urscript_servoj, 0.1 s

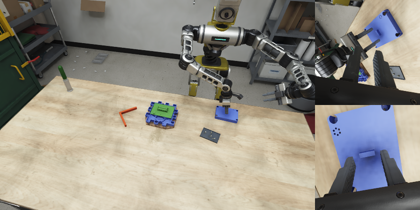R joints 80 1 -104 74 -94 58 -9, 439 103 56, 3 26 -97, 99 -13 -1, 42. L joints 83 40 -75 47 -60 114 133, 493 271 245, -41 -56 -72, 74 25 -62, 21. Torso joints 406. Base. Camera 1384 -214 983, -69 -12 -71, -17 99 0
servoj([1.3911, 0.0261, -1.8186, 1.2937, -1.6348, 1.0204, -0.1532]) # right
rq_move(158) # right
servoj([1.4532, 0.6945, -1.3034, 0.8159, -1.0532, 1.9845, 2.3297]) # left
rq_move(207) # left
set_torso([0.406])
set_base([0.000, 0.000, 0.0000])

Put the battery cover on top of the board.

servoj([1.3668, 0.0082, -1.8290, 1.2591, -1.6462, 1.0027, -0.1644]) # right
servoj([1.4533, 0.6951, -1.3033, 0.8171, -1.0531, 1.9842, 2.3302]) # left
set_base([0.000, 0.000, -0.0004])
